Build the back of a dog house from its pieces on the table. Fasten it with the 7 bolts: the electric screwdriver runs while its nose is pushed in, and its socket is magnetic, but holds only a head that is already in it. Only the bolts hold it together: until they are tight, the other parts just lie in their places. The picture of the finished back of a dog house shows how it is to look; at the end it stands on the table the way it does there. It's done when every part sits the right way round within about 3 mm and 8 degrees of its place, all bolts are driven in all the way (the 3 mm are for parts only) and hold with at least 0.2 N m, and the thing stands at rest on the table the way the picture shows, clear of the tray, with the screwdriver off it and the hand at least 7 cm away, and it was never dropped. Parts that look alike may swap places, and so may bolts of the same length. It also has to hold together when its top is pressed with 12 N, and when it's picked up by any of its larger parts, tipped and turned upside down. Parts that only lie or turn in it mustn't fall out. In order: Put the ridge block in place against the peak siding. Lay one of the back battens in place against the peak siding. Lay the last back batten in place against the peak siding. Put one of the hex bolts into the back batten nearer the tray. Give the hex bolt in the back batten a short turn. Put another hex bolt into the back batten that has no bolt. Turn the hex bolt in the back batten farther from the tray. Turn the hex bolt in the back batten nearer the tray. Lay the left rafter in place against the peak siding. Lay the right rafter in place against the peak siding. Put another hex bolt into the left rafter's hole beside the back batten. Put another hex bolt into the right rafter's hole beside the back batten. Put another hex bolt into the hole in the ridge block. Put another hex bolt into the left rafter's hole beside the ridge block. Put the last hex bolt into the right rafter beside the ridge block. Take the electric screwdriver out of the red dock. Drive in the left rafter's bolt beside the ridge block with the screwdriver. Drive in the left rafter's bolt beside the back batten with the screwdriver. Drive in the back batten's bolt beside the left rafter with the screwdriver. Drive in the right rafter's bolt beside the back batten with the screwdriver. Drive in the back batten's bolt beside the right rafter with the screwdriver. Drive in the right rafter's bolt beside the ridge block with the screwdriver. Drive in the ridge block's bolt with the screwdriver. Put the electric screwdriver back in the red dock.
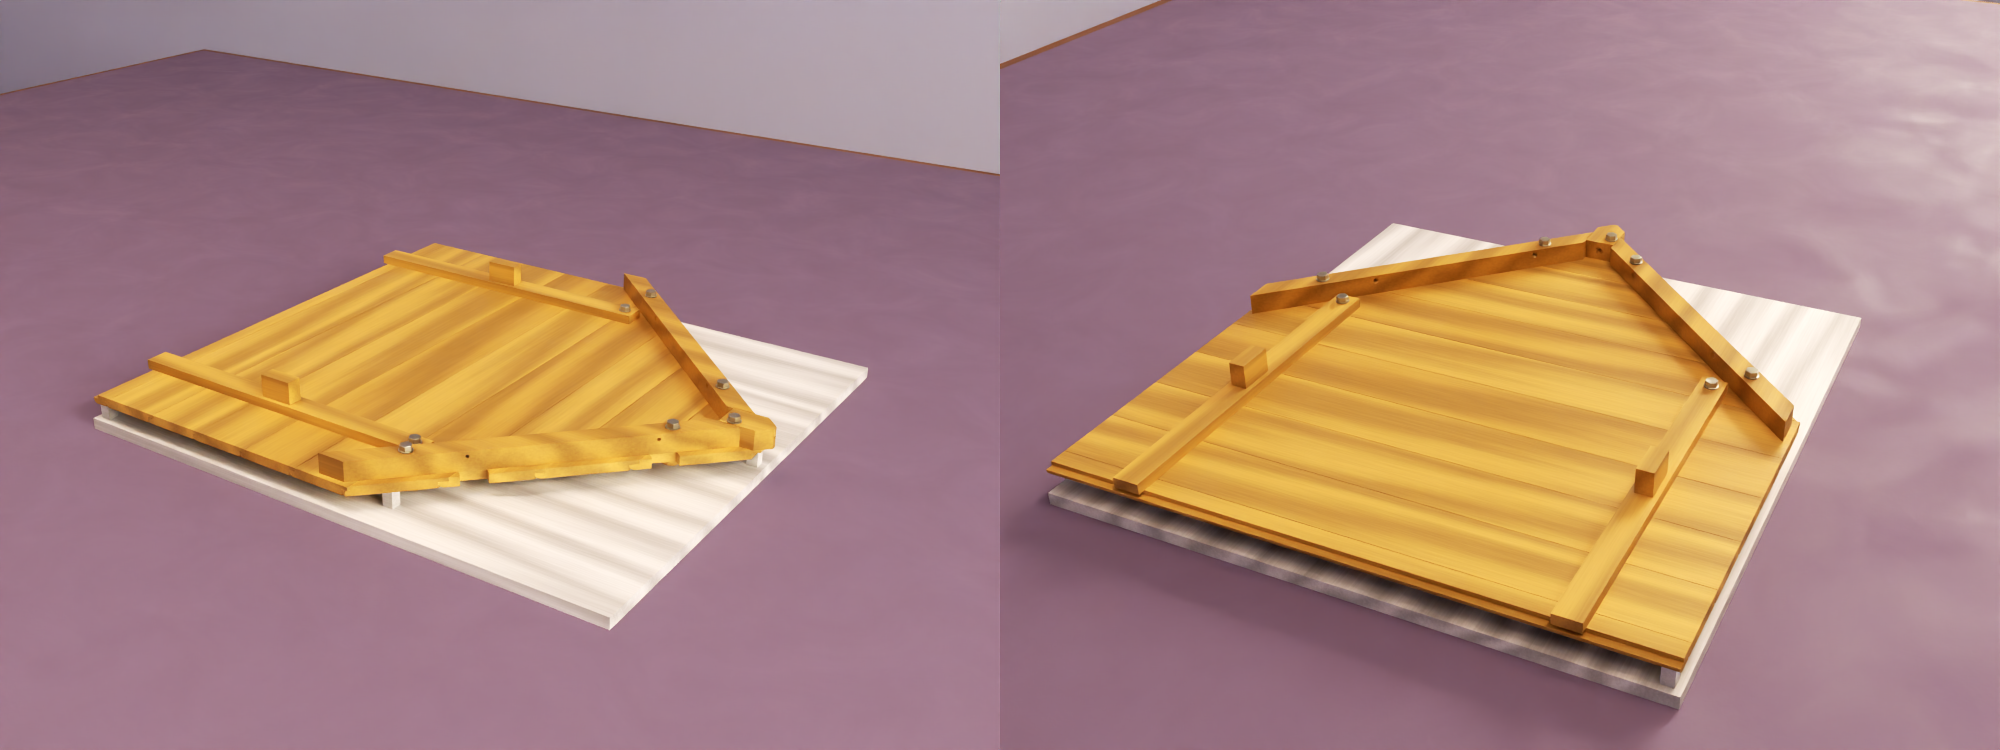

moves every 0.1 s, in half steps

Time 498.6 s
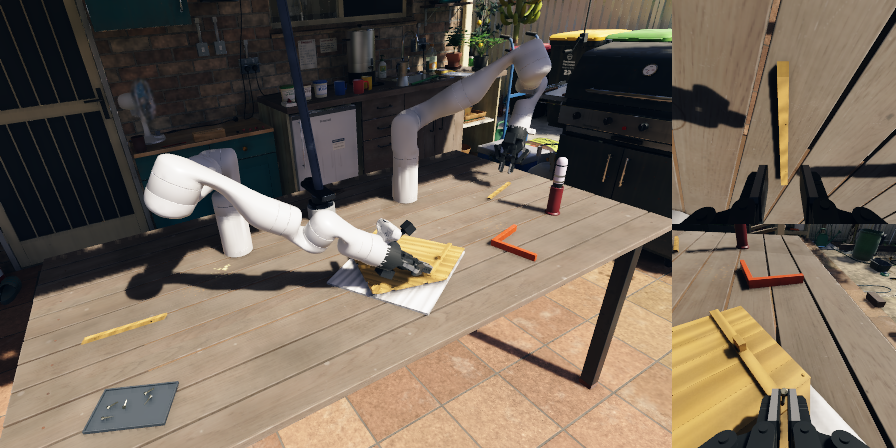C528 R552650465580554527534495406005e422568422 L654643610471591469572499431026e645543569

R500502500
R500504500502500500500
R500506502
R500506500
R500506500
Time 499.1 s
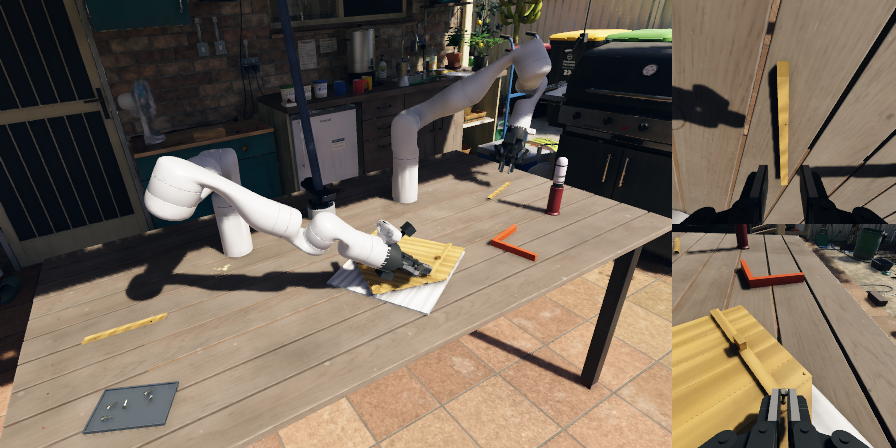C528 R552651465580554528534497406005e422569421 L654643610471591469572499431026e645543569

R500506500
R500506500
R500506500
hold
hold
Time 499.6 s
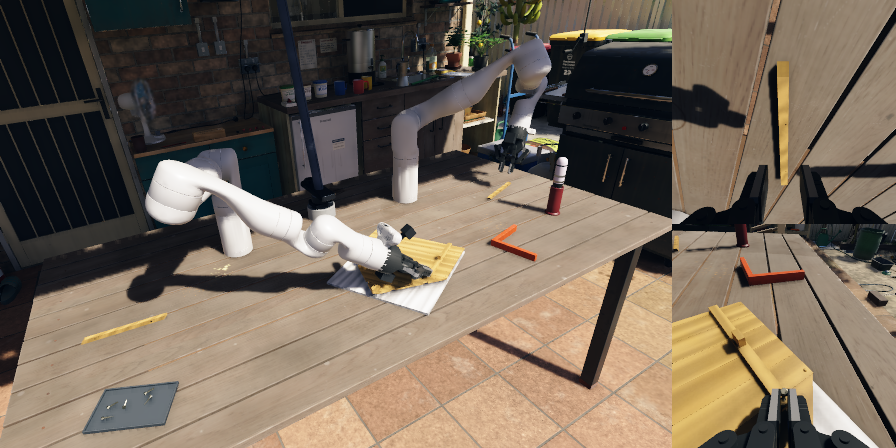C528 R552653465580554528534497406005e422571421 L654643610471591469572499431026e645543569

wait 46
R500500500500500500508
hold
hold
hold
hold
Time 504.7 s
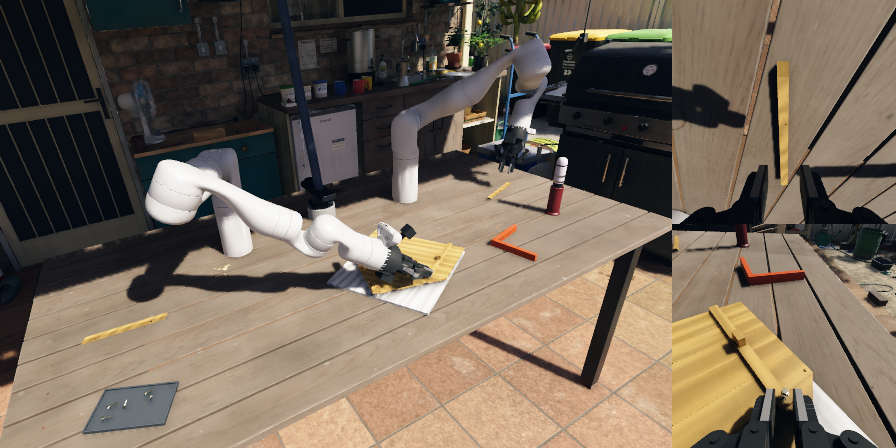C528 R552653465580554527534497406014e422571421 L654643610471591469572499431026e645543569

hold
R500498500500500502500
R500498500499500506500
R502498500497500508508
R502500500495500513500
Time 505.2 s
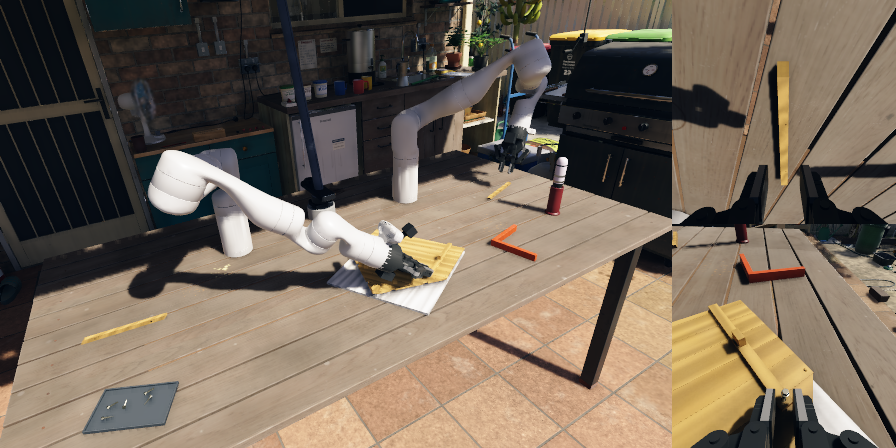C528 R552653465578556527534497406014e425565423 L654643610471591469572499431026e645543569

R502498502494500517500
R502496502491500523500
R502500500491500529500
R506494501489500531500
R504496500489500531500
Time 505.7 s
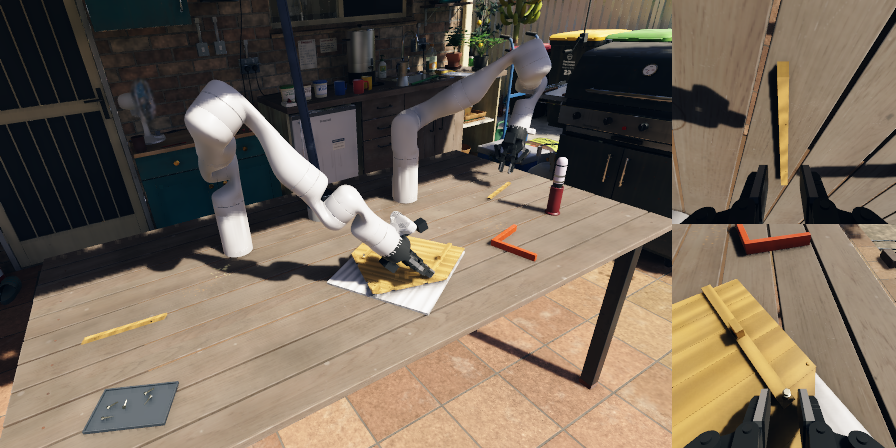C528 R553653466566572523535498406022e446537441 L654643610471591469572499431026e645543569

R504496500489500529500
R504498500489500529500
R504496502489500531500
R504496502488500533500
R504498500488500535500
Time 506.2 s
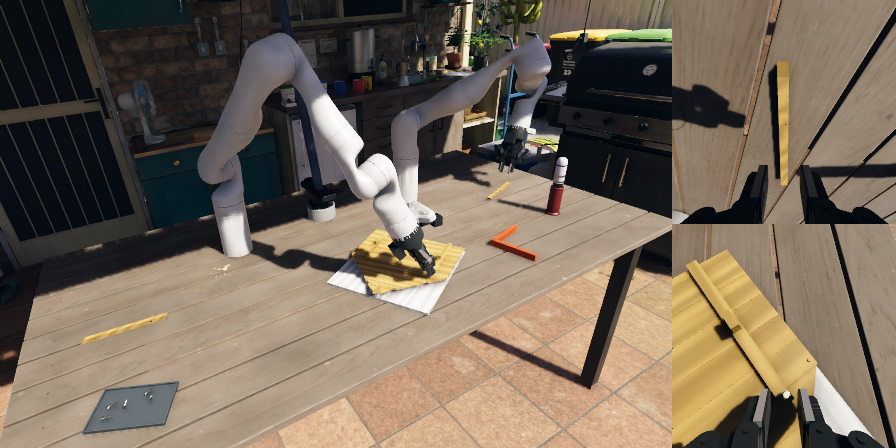C528 R554652466542590515535499406022e470520472 L654643610471591469572499431026e645543569

R504502500488500535500
R504502502486498535500
R502506502486498535500
R502506502489500531500e563534567
R502506502489500527500
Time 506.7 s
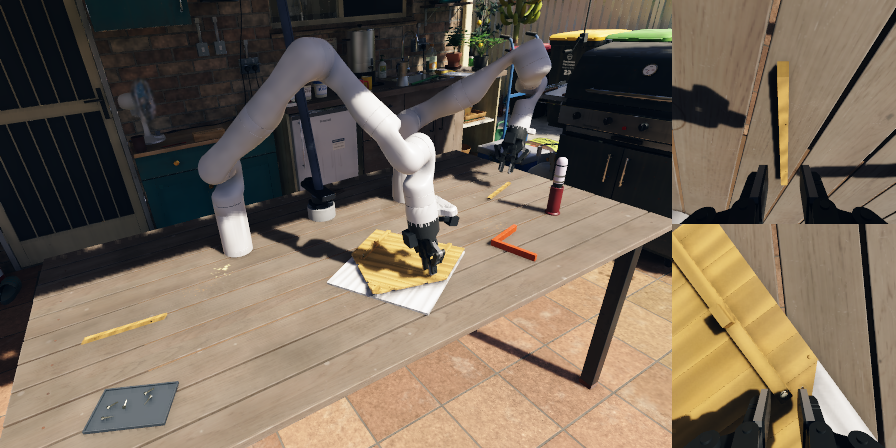C528 R555652466514599505536500407022e488524494 L654643610471591469572499431026e645543569

R502506502491500523500
R500506502494500517500
R498508498495500512500
R500504500497500506500
hold
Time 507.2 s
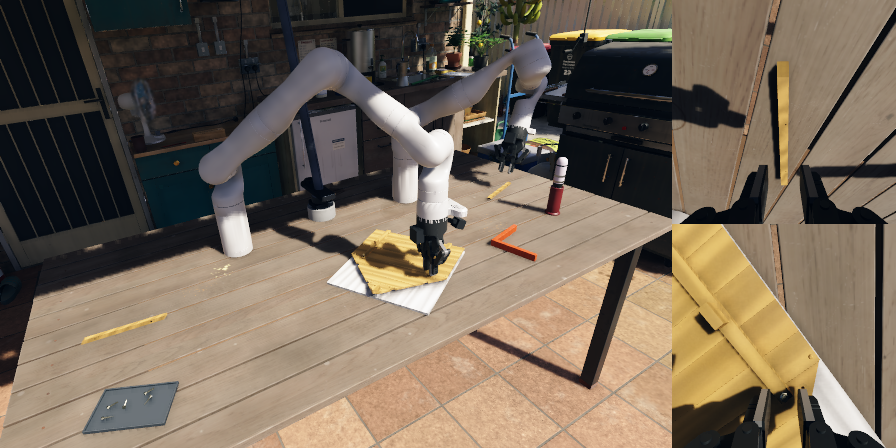C528 R555653466501600500536499407022e495530500 L654643610471591469572499431026e645543569

hold
R500502498
R500502500500500500485
hold
R500500500
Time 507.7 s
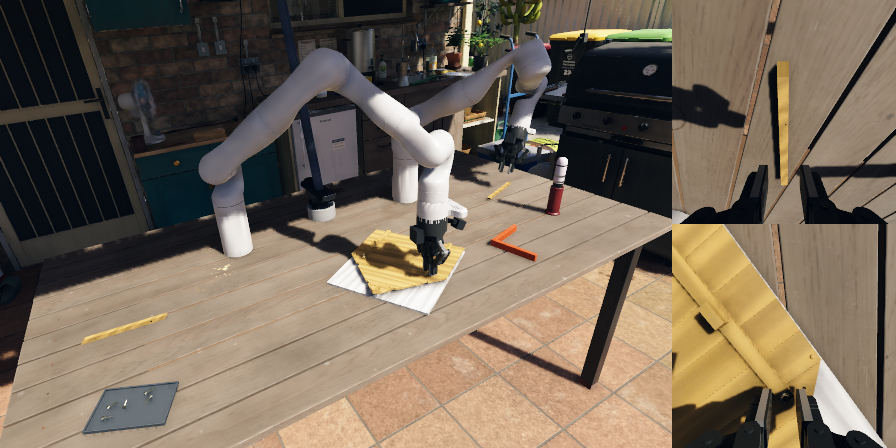C528 R555654466500600499535499407010e495531500 L654643610471591469572499431026e645543569

hold
R500500500500498500497
R500500500
hold
hold
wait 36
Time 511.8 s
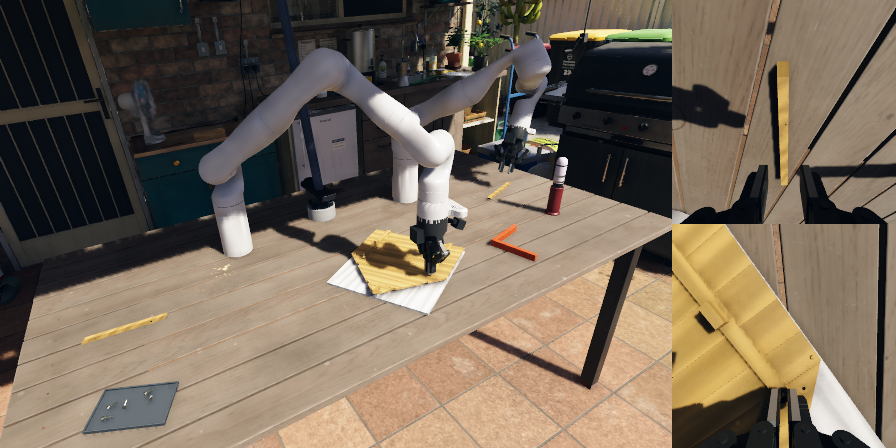C528 R555653466500600499536499407006e495531500 L654643610471591469572499431026e645543569

R498500500501500492500
R498500500500500480500
R496498498499500472500
R496498500499502472500
R496500500498508482500
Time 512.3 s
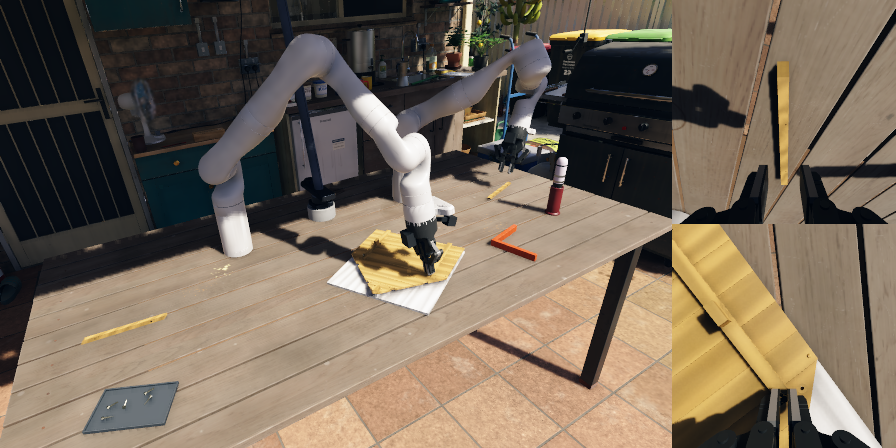C528 R554653466519598499534492406006e487522497 L654643610471591469572499431026e645543569

R498502500499514492500
R500502500500516498500
R500502498500518500500
R498502498500520500500
R498502500500520500500
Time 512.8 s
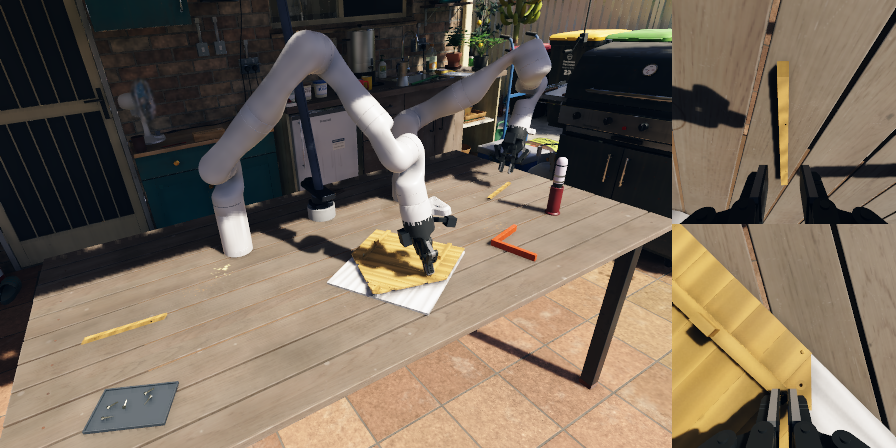C528 R554653466521598496520491402006e486521500 L654643610471591469572499431026e645543569

R498502500500518502500
R498502502500518502500
R498502504500518500500
R500502504500518500500
R502502504500518500500
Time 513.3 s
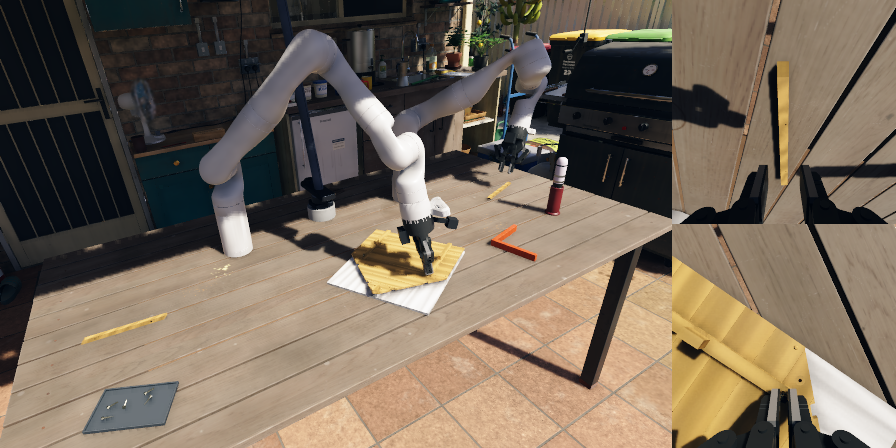C528 R553653466520598492503492400006e488521505 L654643610471591469572499431026e645543569

R504502502500518500500
R502500500500518500500
R502500498500518500500
R502500498500518500500
R502500496500518500500
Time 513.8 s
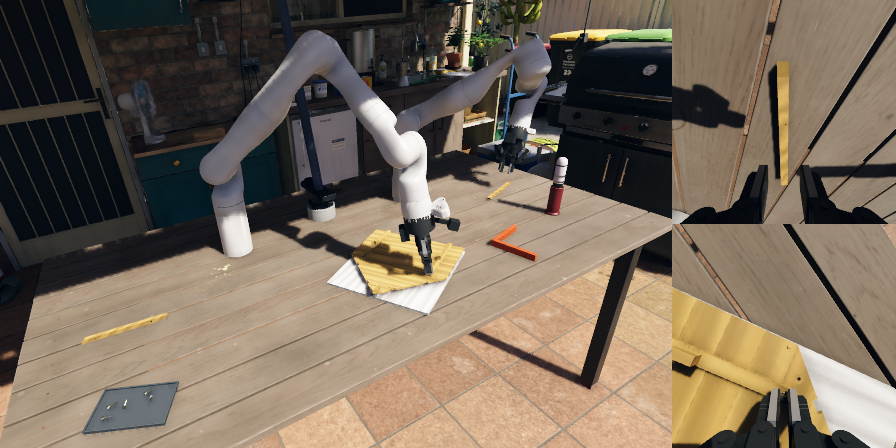C528 R553653466518598489484492402006e490522510 L654643610471591469572499431026e645543569

R500500498498518500500
R500500500498518500500
R500500498500514500500
R500500498500506500507
hold
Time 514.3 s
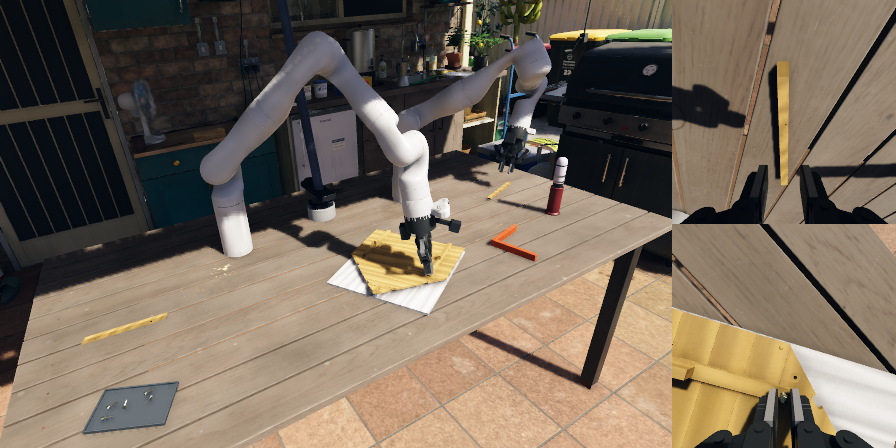C528 R553653465516598487473492404014e492523513 L654643610471591469572499431026e645543569

hold
hold
hold
hold
hold
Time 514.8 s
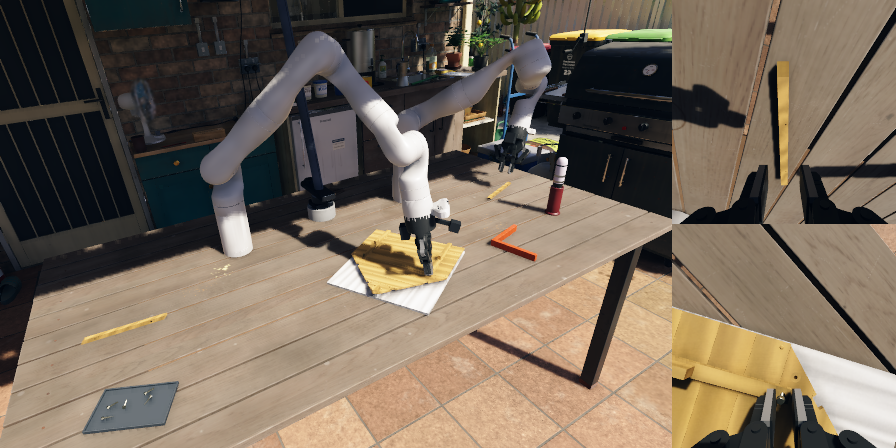C528 R553653465516598487473492404013e492523514 L654643610471591469572499431026e645543569

hold
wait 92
R500500500500498500500
R500498500500496500500
R500498500502492502500
R500498500501484506500
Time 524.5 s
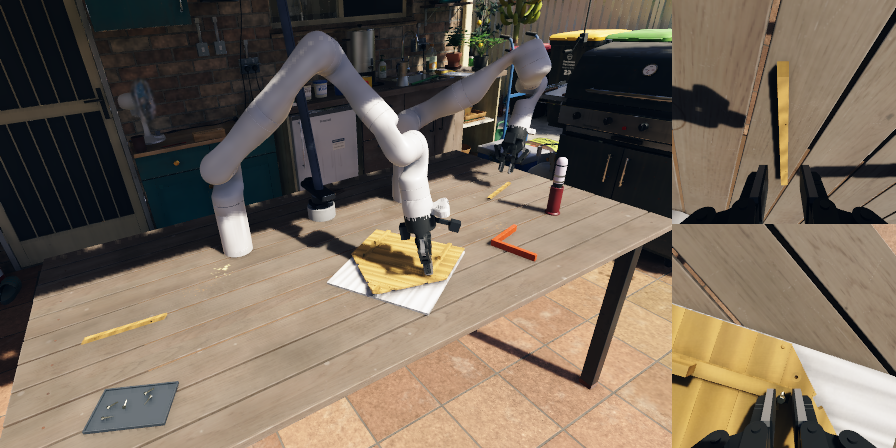C528 R553653465516598488477492403013e491523513 L654643610471591469572499431026e645543569

R502498498503476508507
R502498498503470510500
R500498496503466510500e507512477
R502500502505466511500
R502500498505466511500
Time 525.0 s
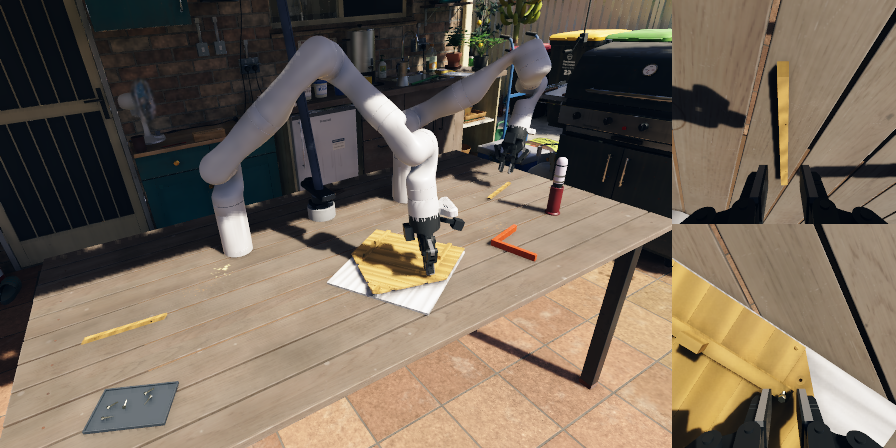C528 R554653466510599494505494400020e492525507 L654643610471591469572499431026e645543569

R502500498505466511500
R502502500505468513500
R502502500505470511500
R502500498503476508500
R500502498502486504500
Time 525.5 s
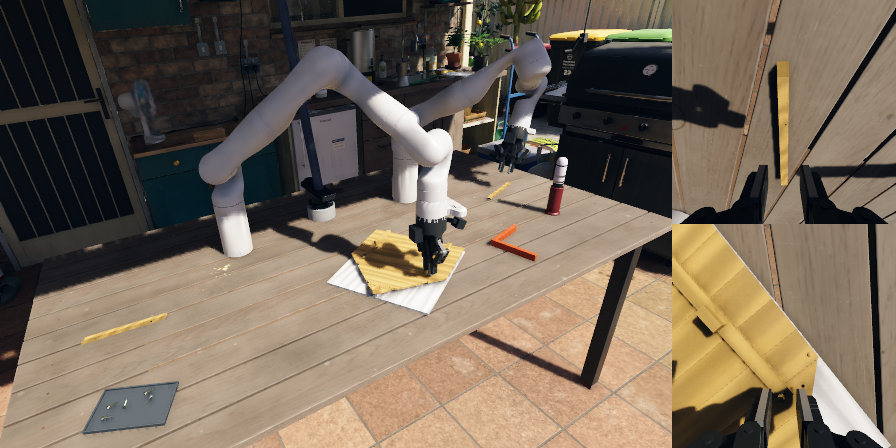C528 R555653466501600499533499406020e495530501 L654643610471591469572499431026e645543569

R502504502502492502500
hold
hold
hold
R500500502500500500486
hold
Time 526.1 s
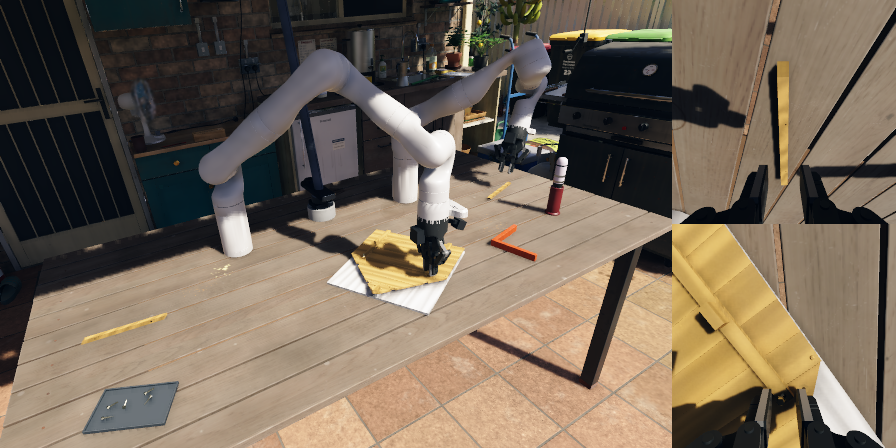C528 R555654466500600500537500407020e495531500 L654643610471591469572499431026e645543569

hold
hold
hold
hold
hold
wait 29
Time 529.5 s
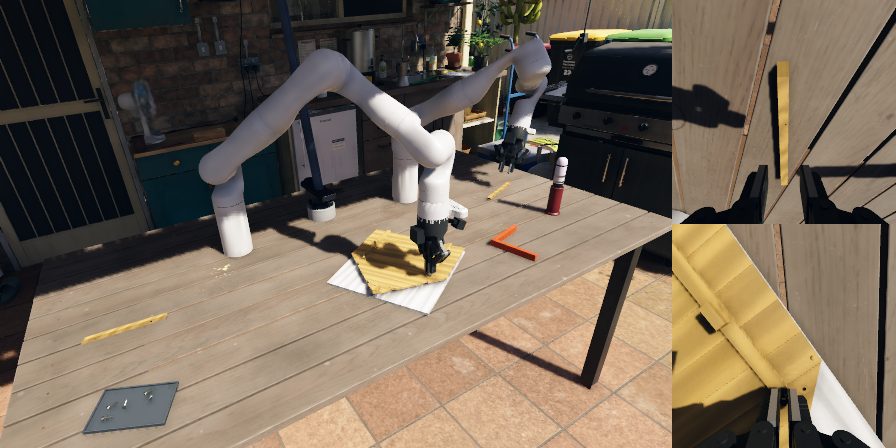C528 R555654466500600500537500407006e495531500 L654643610471591469572499431026e645543569

R500498498508500497500
R500498498515502494500
R498500496513508495500
R500502500506514499500 L500500500
R500504500502518500500
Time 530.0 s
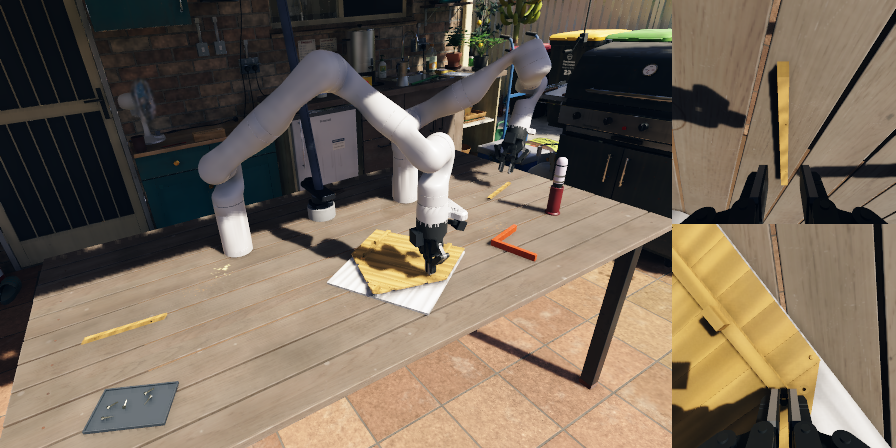C528 R555654466503600507531506405006e493531495 L654643610471591469572499431026e645543569

R498504498500520500500
R498502500500520500500
R496502500500518500500
R498502502500518500500
R498502502500518500500
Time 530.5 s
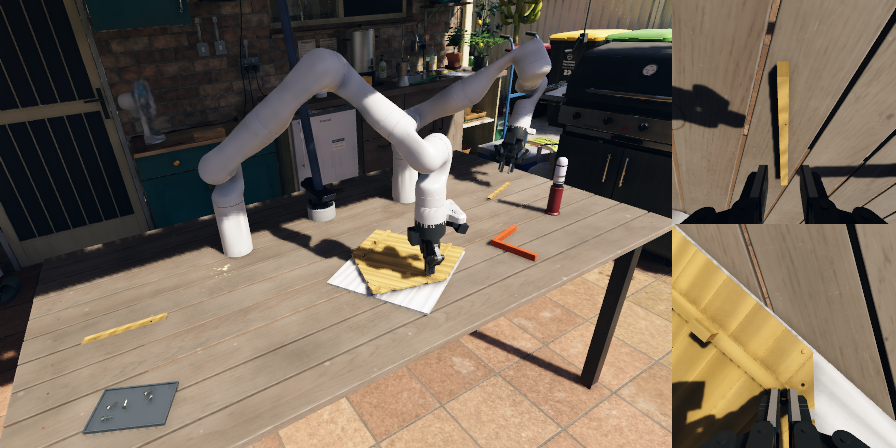C528 R554654465504600507514506401006e493530496 L654643610471591469572499431026e645543569

R500502504500518500500
R500502504500518500500
R502502504500518500500
R504502502500518502500
R504502500500518502500e508506517
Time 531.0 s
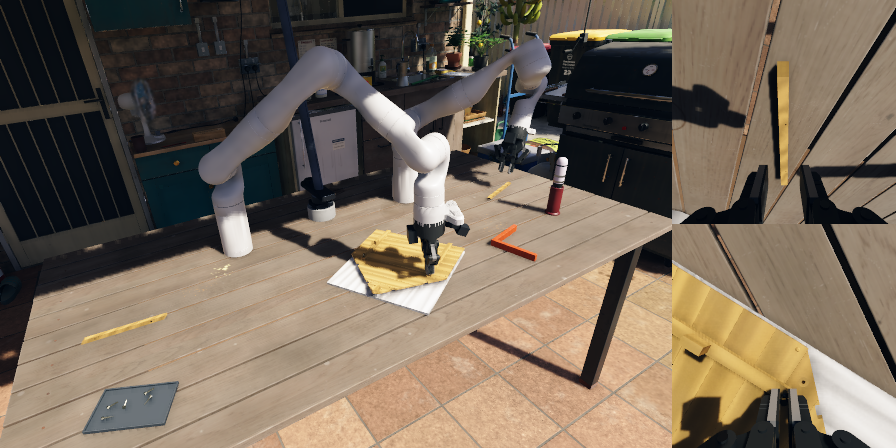C528 R554654466506600506498506400006e494530499 L654643610471591469572499431026e645543569

R504502498500518500500
R502502498500518500500
R500502496498518500500
R498502498498518500500
R498502500500518500500
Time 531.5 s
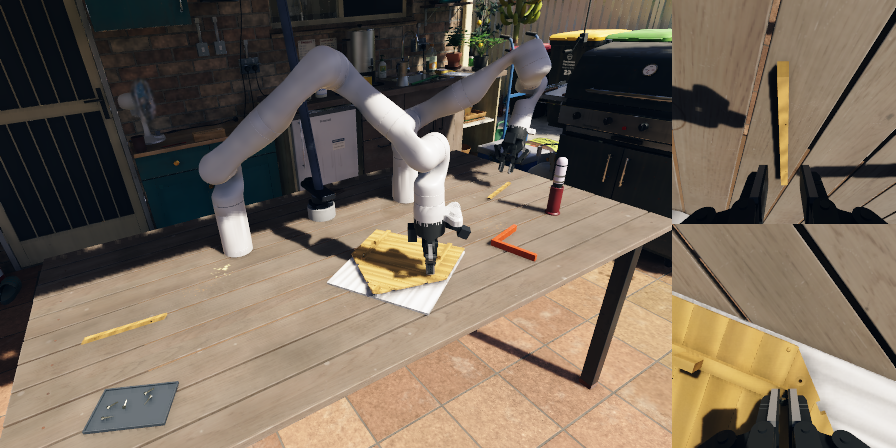C528 R554654465506600505480506402006e495530502 L654643610471591469572499431026e645543569

R498502500500512500500
R500500502500504500507
hold
hold
hold
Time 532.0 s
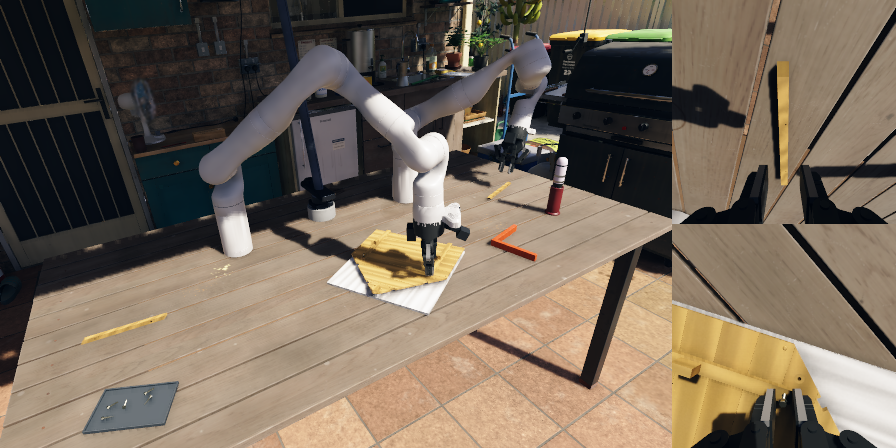C528 R554654465506600505474506404013e495530502 L654643610471591469572499431026e645543569

hold
R500500498
hold
hold
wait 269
R500496500
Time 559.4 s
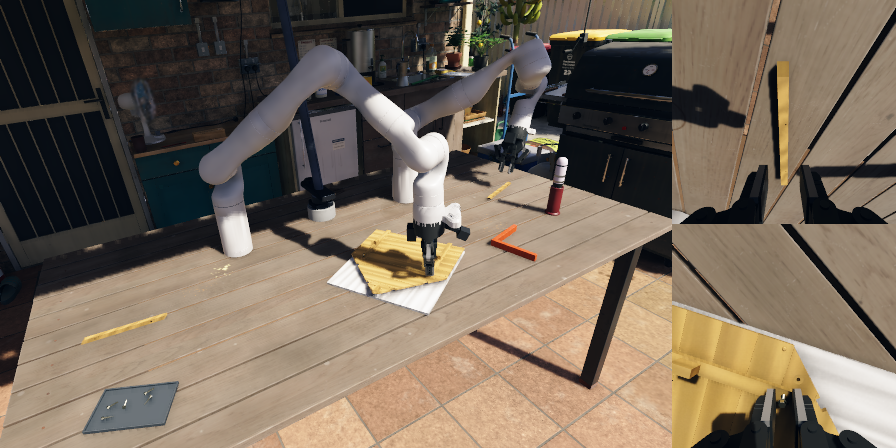C528 R554654465506600504475506403013e495530502 L654643610471591469572499431026e645543569

R500490500
R498478500
R496470500
R487474507500496500500
R474482515500492502509
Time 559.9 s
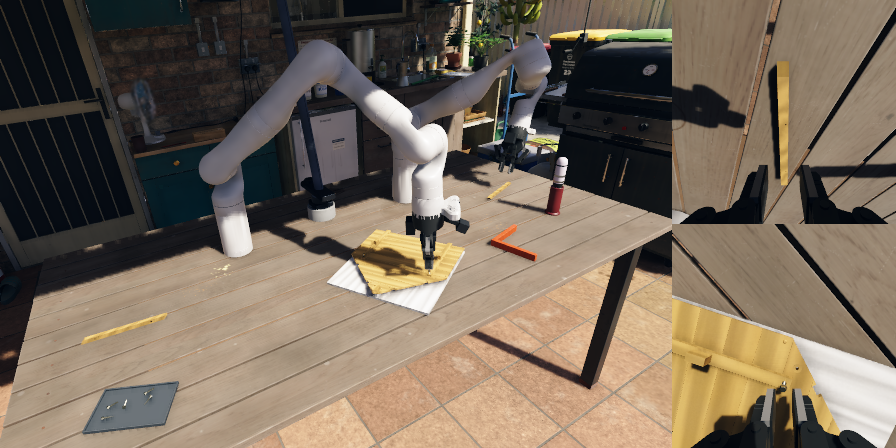C528 R553649465507600504475506403013e492526503 L654643610471591469572499431026e645543569

R455492529498488504500
R437496542497484506500
R422500550497478506500
R412500555495476506500
R409500559495476508500e459454544
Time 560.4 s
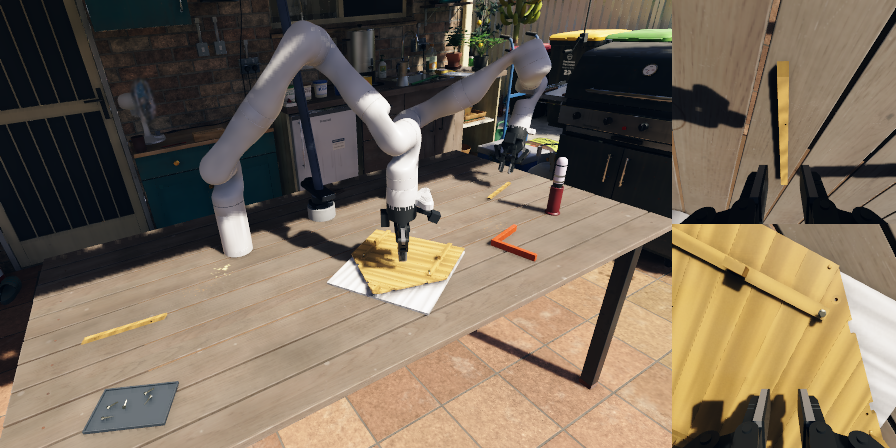C528 R535647477502600503492503400022e483515510 L654643610471591469572499431026e645543569

R411500559495476508500
R416498551497478508500
R426498548497480506500
R448502537497486506500
R467510523498492504500
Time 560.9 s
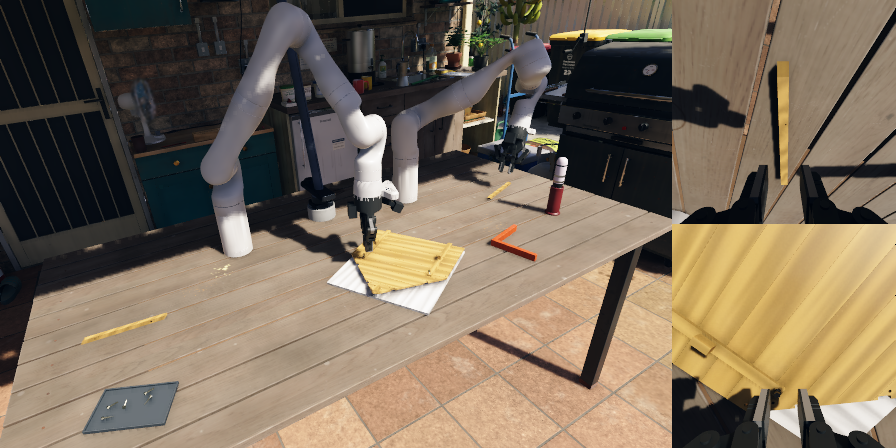C528 R515648491496600499511500401022e473506518 L654643610471591469572499431026e645543569

R485516508500496502500
R493522505
R498524500
R498520498
R500512498
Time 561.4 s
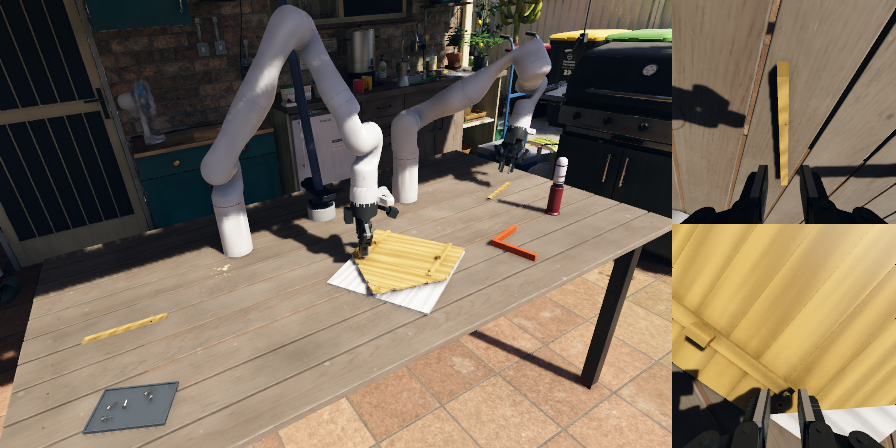C528 R513653492495600499513500401022e476508518 L654643610471591469572499431026e645543569

R502506500
hold
hold
hold
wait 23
R500500500500500500484
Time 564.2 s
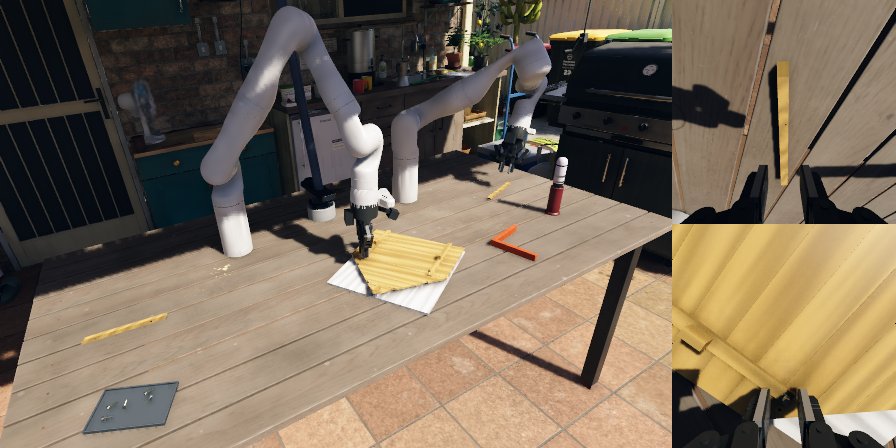C528 R513653492495600499513500401022e476508517 L654643610471591469572499431026e645543569

hold
hold
hold
hold
hold
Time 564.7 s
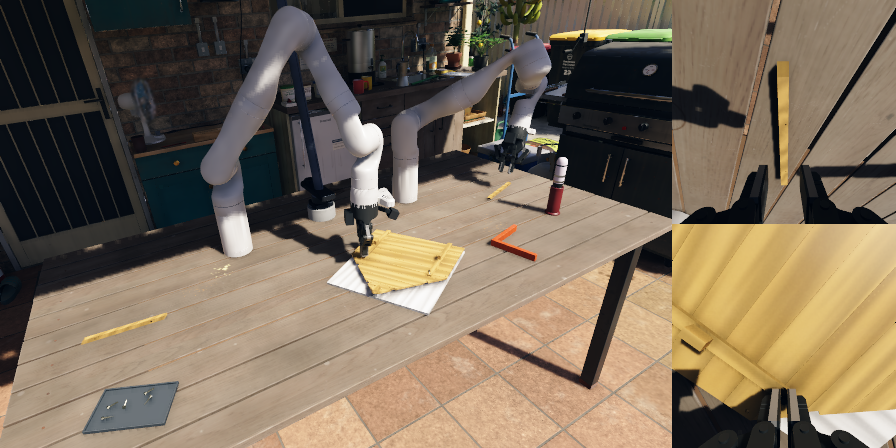C528 R513653492495600499513500401005e476508517 L654643610471591469572499431026e645543569

hold
hold
hold
hold
hold
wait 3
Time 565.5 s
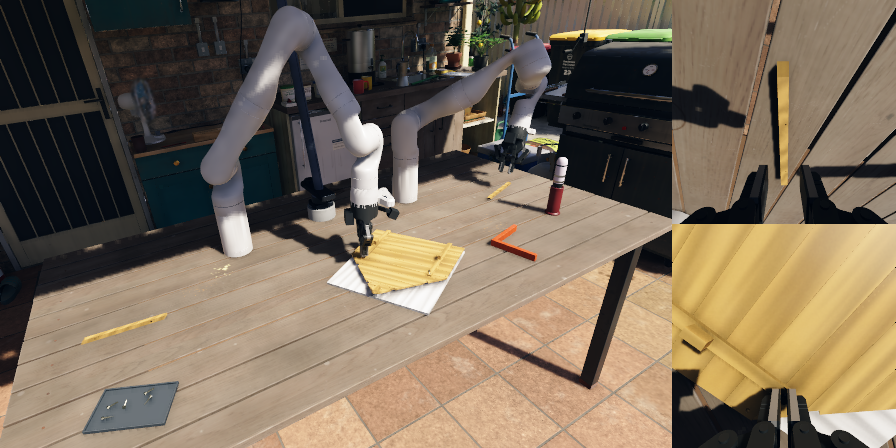C528 R513653492495600499513500401005e476508517 L654643610471591469572499431026e645543569

hold
hold
hold
hold
hold
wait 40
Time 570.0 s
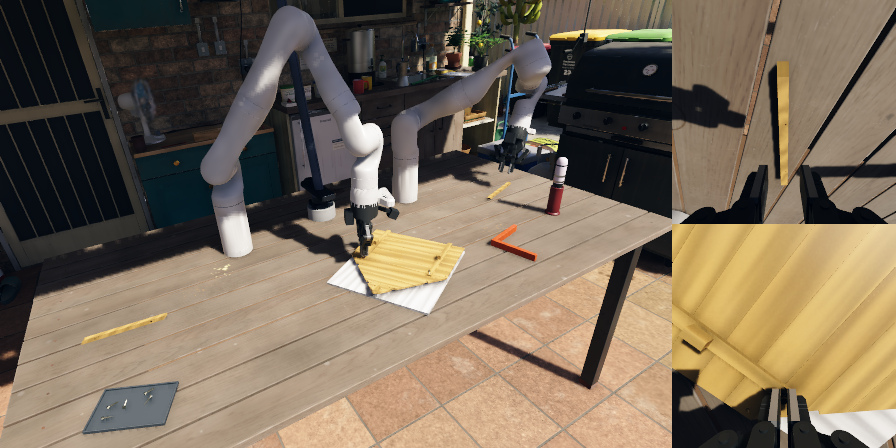C528 R513653492495600499513500401005e476508517 L654643610471591469572499431026e645543569

R498500500503500494500
R498498498507500489500
R498498498509500487500
R498498498507502489500
R498500498505508492500
